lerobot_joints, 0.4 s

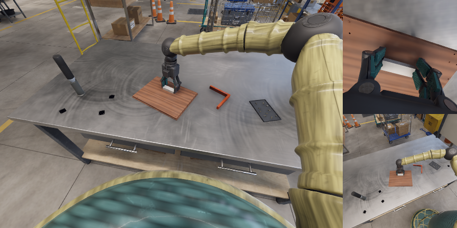R joints 108 9 65 84 -69 -70 91, 772 143 30, -1 0 -100, -39 -92 0, 76. Torso joints 480. Camera 126 14 564, 63 12 -77, 19 -98 0
{"j1.pos": 107.7, "j2.pos": 8.7, "j3.pos": 64.7, "j4.pos": 84.2, "j5.pos": -68.9, "j6.pos": -70.3, "j7.pos": 90.5, "grip.pos": 68, "t1.pos": 480.0}

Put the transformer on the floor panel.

{"j1.pos": 107.6, "j2.pos": 8.7, "j3.pos": 64.7, "j4.pos": 84.2, "j5.pos": -68.9, "j6.pos": -70.3, "j7.pos": 90.5, "grip.pos": 89, "t1.pos": 480.0}
